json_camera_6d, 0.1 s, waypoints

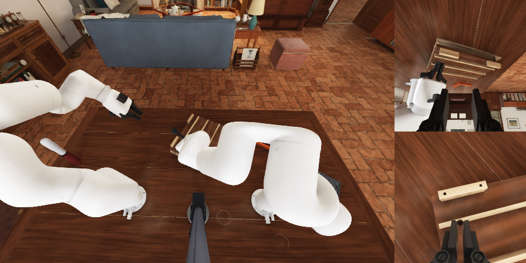R -89 80 821, -40 18 90, 65 -64 41, 7. L -312 -90 744, 64 47 61, 3 -81 59, 30. Camera 799, 0 -59 -81
{"right": {"position": [-0.089, 0.080, 0.821], "rotation": [-0.652, -0.744, -0.143, 0.645, -0.644, 0.410], "gripper": 0.007}, "left": {"position": [-0.312, -0.090, 0.744], "rotation": [-0.767, 0.361, 0.531, 0.028, -0.807, 0.590], "gripper": 0.030}}

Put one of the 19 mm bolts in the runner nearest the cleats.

{"right": {"position": [-0.089, 0.081, 0.822], "rotation": [-0.651, -0.745, -0.141, 0.646, -0.643, 0.412], "gripper": 0.007}, "left": {"position": [-0.312, -0.090, 0.744], "rotation": [-0.769, 0.358, 0.529, 0.030, -0.807, 0.590], "gripper": 0.030}}
